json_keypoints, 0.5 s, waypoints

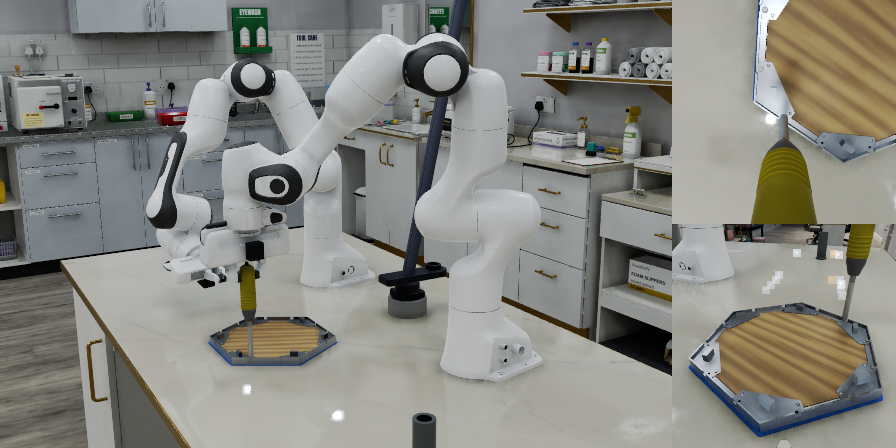R 429 -213 105, -21 94 -26, 98 21 0, 2. L 477 106 206, 0 -1 -100, -99 -11 0, 34. Camera 1062 1658 707, -45 -86 -23, -89 46 -2
{"right": {"points": [453.7, -325.8, 136.6, 418.4, -215.0, 105.5, 439.5, -210.3, 105.5]}, "left": {"points": [476.7, 107.4, 325.5, 450.1, 102.8, 205.6, 503.4, 108.5, 205.5]}}

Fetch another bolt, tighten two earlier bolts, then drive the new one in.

{"right": {"points": [453.7, -326.1, 137.5, 419.7, -215.1, 105.8, 439.5, -210.8, 106.1]}, "left": {"points": [476.9, 107.8, 321.5, 453.4, 102.8, 201.6, 500.1, 108.5, 201.5]}}
